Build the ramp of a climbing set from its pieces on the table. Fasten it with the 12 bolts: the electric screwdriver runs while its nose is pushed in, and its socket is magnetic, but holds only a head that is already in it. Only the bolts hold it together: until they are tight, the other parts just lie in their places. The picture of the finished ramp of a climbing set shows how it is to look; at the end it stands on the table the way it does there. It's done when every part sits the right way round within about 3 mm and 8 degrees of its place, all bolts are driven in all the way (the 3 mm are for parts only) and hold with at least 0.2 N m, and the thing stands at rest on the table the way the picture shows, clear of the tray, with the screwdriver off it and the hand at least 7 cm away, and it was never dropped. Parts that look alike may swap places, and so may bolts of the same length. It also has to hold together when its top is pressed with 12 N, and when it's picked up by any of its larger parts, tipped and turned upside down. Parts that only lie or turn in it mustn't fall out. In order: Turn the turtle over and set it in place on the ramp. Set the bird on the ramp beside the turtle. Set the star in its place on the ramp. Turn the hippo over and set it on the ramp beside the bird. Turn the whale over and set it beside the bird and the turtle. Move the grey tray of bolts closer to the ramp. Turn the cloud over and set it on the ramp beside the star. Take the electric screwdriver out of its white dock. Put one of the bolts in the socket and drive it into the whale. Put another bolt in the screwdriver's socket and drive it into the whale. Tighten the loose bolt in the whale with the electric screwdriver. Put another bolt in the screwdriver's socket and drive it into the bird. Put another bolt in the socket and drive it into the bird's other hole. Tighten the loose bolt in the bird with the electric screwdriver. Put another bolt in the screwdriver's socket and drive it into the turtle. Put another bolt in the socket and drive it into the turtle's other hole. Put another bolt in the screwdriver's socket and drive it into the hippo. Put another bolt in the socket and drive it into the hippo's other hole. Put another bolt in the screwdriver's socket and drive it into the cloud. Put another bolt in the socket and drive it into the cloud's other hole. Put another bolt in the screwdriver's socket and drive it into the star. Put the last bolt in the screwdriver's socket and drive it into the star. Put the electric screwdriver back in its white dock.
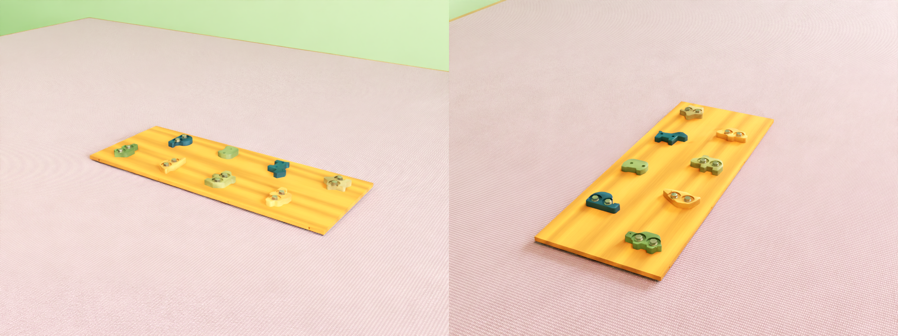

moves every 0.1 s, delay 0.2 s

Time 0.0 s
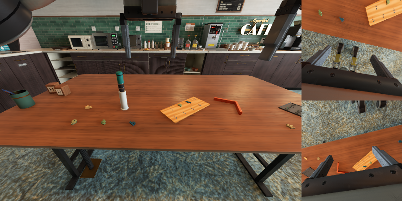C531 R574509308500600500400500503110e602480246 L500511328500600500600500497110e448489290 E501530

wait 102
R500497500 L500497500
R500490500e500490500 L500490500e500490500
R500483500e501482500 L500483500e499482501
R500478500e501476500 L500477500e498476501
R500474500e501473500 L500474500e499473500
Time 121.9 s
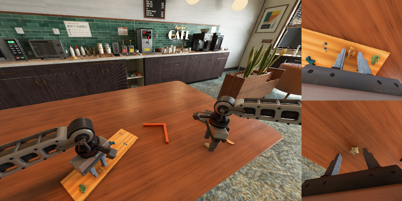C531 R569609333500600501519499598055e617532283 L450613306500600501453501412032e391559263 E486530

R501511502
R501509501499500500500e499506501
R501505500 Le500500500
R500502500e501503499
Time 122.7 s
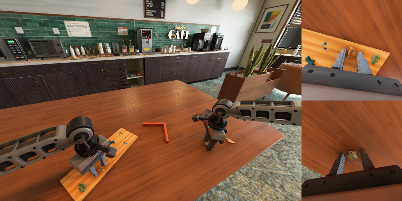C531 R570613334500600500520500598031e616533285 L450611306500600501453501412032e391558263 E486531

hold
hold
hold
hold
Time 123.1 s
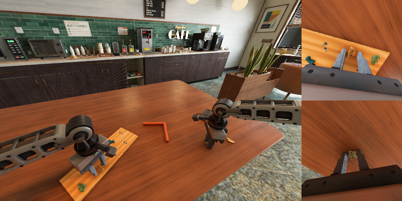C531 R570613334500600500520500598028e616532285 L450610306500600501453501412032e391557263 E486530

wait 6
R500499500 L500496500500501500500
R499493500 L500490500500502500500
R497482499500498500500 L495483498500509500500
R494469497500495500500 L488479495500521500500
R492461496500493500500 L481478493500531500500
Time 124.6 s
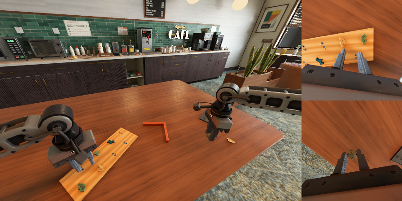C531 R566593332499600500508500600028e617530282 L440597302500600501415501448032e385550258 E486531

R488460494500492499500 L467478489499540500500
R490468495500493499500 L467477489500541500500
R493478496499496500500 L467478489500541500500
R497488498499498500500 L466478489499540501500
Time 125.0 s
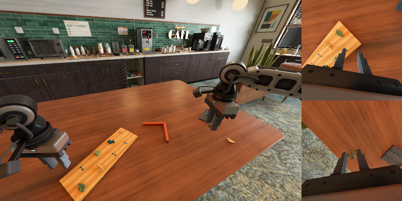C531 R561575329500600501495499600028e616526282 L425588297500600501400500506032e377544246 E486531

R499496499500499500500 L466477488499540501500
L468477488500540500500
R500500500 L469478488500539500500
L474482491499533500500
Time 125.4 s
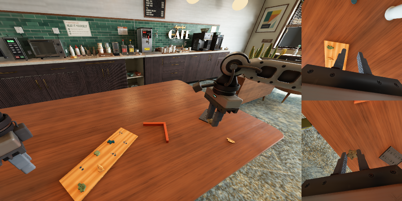C531 R559571328500600500492500600028e615524283 L410577291500600501422500563032e373540233 E486531

L481488494499524500500
L488494496500514500500
hold
L499500500500501501500
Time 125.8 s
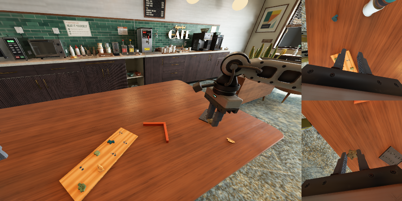C531 R559571328500600501492499600028e615524283 L400571288501600500456500590032e371537226 E486531

hold
L500500500500500500500
hold
B500500501
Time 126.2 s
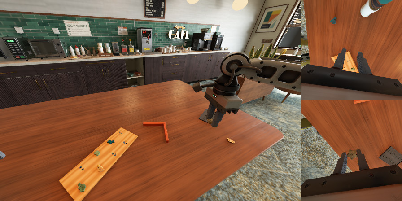C531 R559571328500600501492499600028e615524283 L399570288500600500459500591032e371537225 E486531

R497500501500499500500 L499500498 B500500509
R491500505500498500500 L495500492500498500500 B500500525
R482500509500496500500 L489500483500495500500 B500500542
R476500510500494500500 L485501477500494500500 B500500554
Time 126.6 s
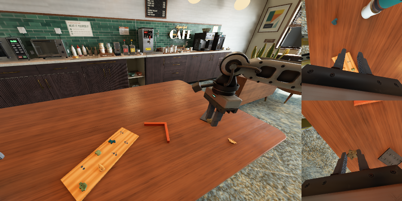C531 R558571329500600501491499600028e616524282 L399570287500600500458500591032e371537225 E486531

R476500510500494500500 L487500478500494500500 B500500562
R482499508500495500500 L491500483500495500500 B500500564
R490500504 L495500490 B500500561
R499500500 L500500499 B500500553
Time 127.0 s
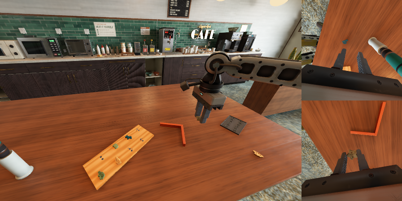C531 R549571333500600500483500599028e611520288 L394570278500600501450499587032e371536217 E486530

R508500497501502500500 L504499508500502500500 B500500540
R517500494501504500500 L509500516500504500500 B500500523
R524500490500506501500 L513500522499506500500
R525500489499506501500 L514500523499506500500e501500529
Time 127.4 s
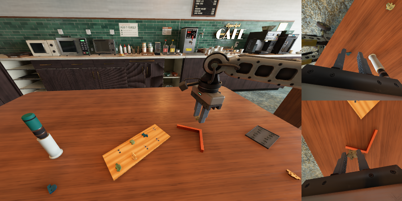C531 R550570333500600501484499599028e609520291 L394570279500600501451499587032e371536213 E486531

R519501491499505500500 L511500518500505500500
R510501494500503499500 L506501509
L502501503
hold
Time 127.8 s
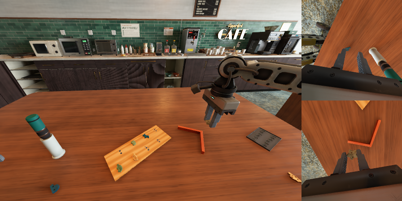C531 R559573329499600500492500600028e615525284 L399572287500600500458500591032e371538223 E486530

R501499500
hold
R500500500
hold
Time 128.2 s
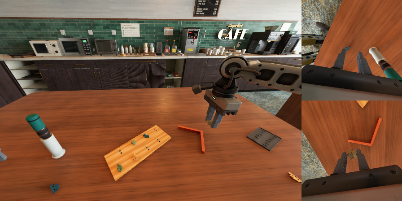C531 R559572328500600501492499600028e616525283 L399572288500600500458500591032e371538224 E486530

R500500500
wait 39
L500500500500500500521
R497502502500502500500 L496503500
R492505505500504500500 L491506499
R483510510500509500500 L480512499500501500500
R474515516500514500500 L469518500500502500500
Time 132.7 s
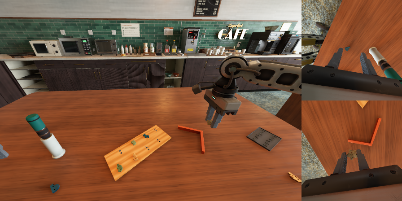C531 R559572328500600501493499600028e615525284 L399572288500600500458500591049e371538224 E486531

R467518519500517500500 L462522500500502500500
R463521520500518501500 L458523500500502500500
R463521521501519501500 L456522499500502500500
R463520522501519501500 L456522499500502501500
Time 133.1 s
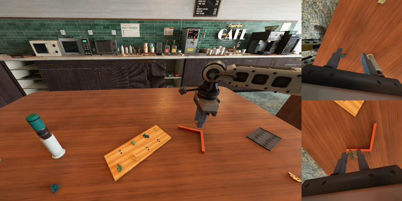C531 R548579335500600500513500599028e607522294 L386580287500600500460500592053e371539218 E486530

R464520521500519500500e464499525 L458522500501503501500
R465521520500520500500 L459522500
R464520521501520501500 L458522499500502500500
R463521521501519501500 L459522498500503500500
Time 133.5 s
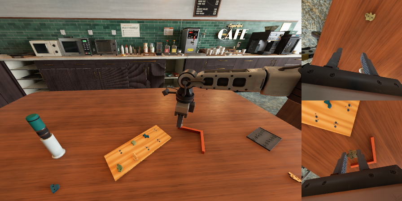C531 R532588344500600499541501591028e592522306 L367589287500600500464500593053e371540215 E486530

R464522521500519500500 L459522498
R467522521500519500500 L460522499501502501500e501503512
R473520517501515501500 L467521500500502501500
R480518511501510501500 L476519500500501501500
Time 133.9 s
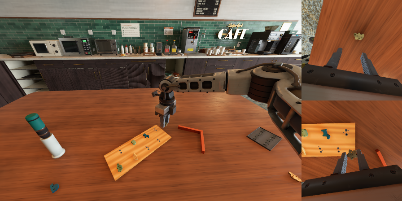C531 R516597353500600499566501575028e574525315 L348599286501600500467500594053e371542218 E486530

R489516506500506500500 L486517500
R496513503 L495514500
R500509501 L500509500
R500503500
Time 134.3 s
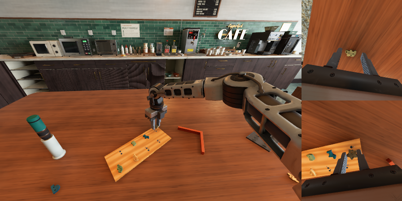C531 R507607359499600499578501563028e563532318 L337610286500600500469500595053e372546223 E486531

hold
hold
hold
hold
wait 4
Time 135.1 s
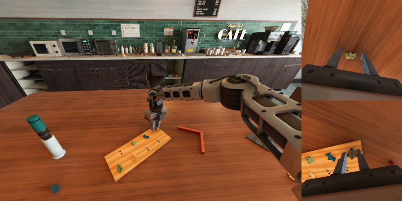C531 R506609359499600499578501562028e562533318 L337612286500600500469500595053e372547224 E486530

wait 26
R500501500
R500503499500499500500
R500506499
R500507499
R500506500
R500504500
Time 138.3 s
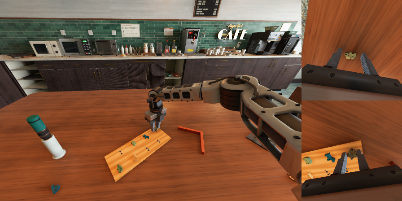C531 R507611359499600499578501563028e562534318 L337612286500600500469500595053e372547224 E486530

R500503500
R500502500
R500502501
R500502500
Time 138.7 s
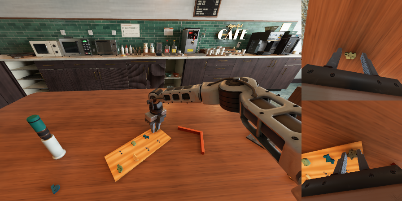C531 R507613358499600499578501563028e562535318 L337612286500600500469500595053e372547224 E486530

R500502500
hold
R500501500
hold
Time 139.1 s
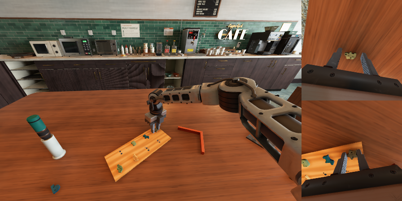C531 R507614359499600500578501563028e562535318 L337612286500600500469500595053e372547224 E486530

hold
Re504511499
hold
hold
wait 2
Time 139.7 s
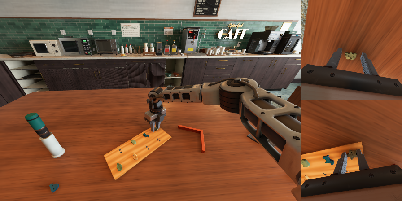C531 R507611359500600500578501563028e563535318 L337609286500600500469500595053e372546223 E486531

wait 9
R500500500
hold
hold
R500499500500500500515
R500499500500500500514
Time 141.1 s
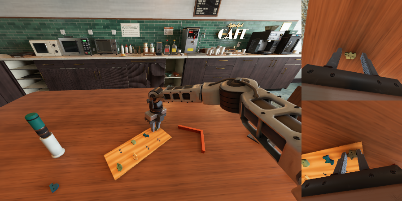C531 R506611359499600499578501563028e563535318 L337609286500600500469500595053e372546223 E486531

hold
R500500500
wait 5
Re503508500
hold
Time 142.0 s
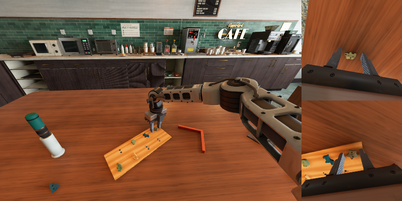C531 R506611359499600499578501563042e563535318 L337609286500600500469500595053e372546223 E486530

hold
hold
hold
hold
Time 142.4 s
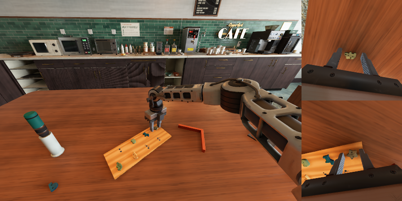C531 R506609358499600499578501563042e563536318 L337608286500600500469500595053e372546223 E486531

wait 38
E502500
E519500
E548500
E581500
E604500
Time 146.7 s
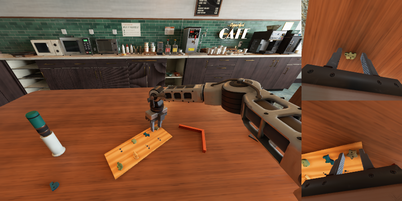C531 R509610358499600499579501562042e565536317 L338608289500600500471500596053e372546226 E487531

E609500
E594500
E562500
hold
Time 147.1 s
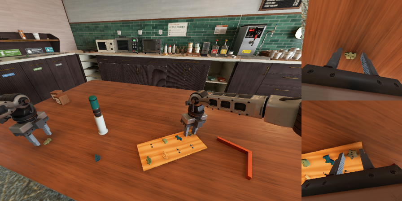C531 R559610345499600500596501526042e594536285 L374608347500600500510500600053e381546275 E509531

hold
hold
hold
hold
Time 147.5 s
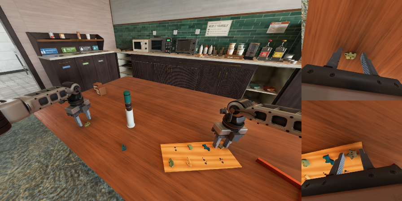C531 R582610330499600500600501505042e604536263 L402608371500600500530500595053e393546299 E522531

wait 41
L501501500500501500496
L504503498
L506506496
L505508496
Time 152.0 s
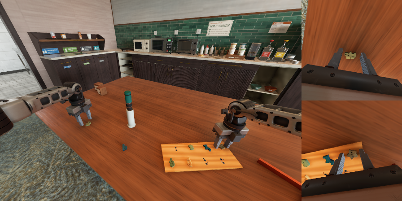C531 R582610329499600500600501505042e604536263 L403608371500600500532500595049e394546300 E522531

L504508498
L503505499500501500500
L501503500
hold
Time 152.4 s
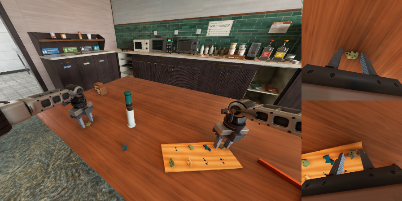C531 R582610329499600500600501505042e604536263 L405611370500600500532500595049e393546299 E522531

hold
L500502500500500500460
L500502500500500500460
L500502500500500500490
L500502500500500500490
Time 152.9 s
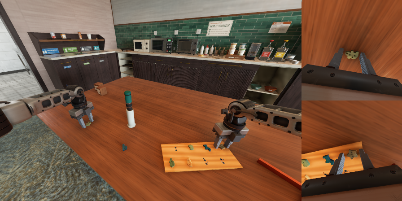C531 R582610329499600500600501505042e604536263 L405612370500600500533500595047e393547299 E522531

L500502500500500500490
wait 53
L500501500
R500494500501500501500 L500495501
R498487500502499504500 L501487500500499498500
R490482495505497513500 L511475496499494494500
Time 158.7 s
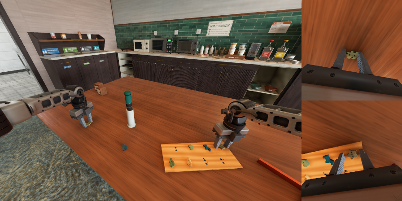C531 R582609329499600500600501505042e604536263 L405611370500600500533500595034e393547299 E522531

R481480489510495523497 L523467491498490490500
R472478484514494531507 L531464487497489488500
R464477481516493535500 L536464485496488486500
R462476479518493536500 L539465484496488486500
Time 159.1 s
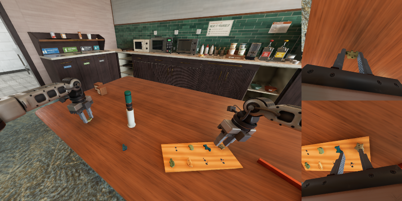C531 R578602327480598508598519510039e611536255 L411602368508600499525499597034e392544298 E522531

R462474478520494536500 L539466483495488486500
R464473478520495536500 L539467483494489486500
R465474478520496536500 L539468484493489486500
R466474479521497535500 L541471484492488486500
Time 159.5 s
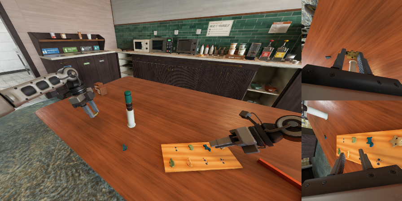C531 R560590317428563529569564534039e622546235 L429584360531595497504502600034e389541294 E522531

R468473481521498533500 L543475482491488486500
R474479486516499525500 L546480479486485486500
R478487493509500515500 L547484477479481485500
R480493500504500508500e494511504 L549488477475481485500
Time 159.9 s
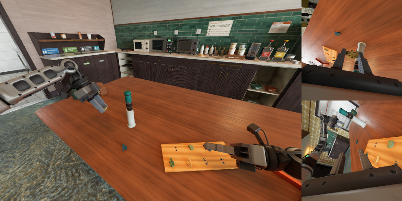C531 R546579308408511537532575557039e621562221 L448572352551585493487516598034e388540293 E522531

R484498503 L550491478474482486500
R491500503 L550495477473484487500
R497501501 L549497476473486488500
L548497476471487489500
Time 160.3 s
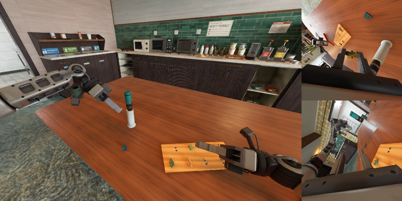C531 R538576308407500537525575562039e618568222 L470567342572567481469555578034e388541294 E522531

L548498477470488490500e507508509
L549500478469489491500
L549501479467490493500
L548505478466491496500
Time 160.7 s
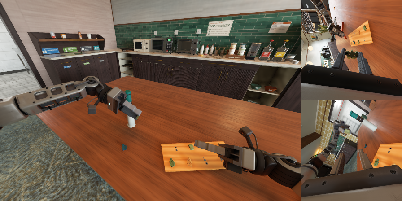C531 R538575308407500537525575562039e618568222 L491565331585543471469587539034e391543297 E522531

L547510478465491499500
L546512479464493500500
L544512480464495500500
L542512481464497501500
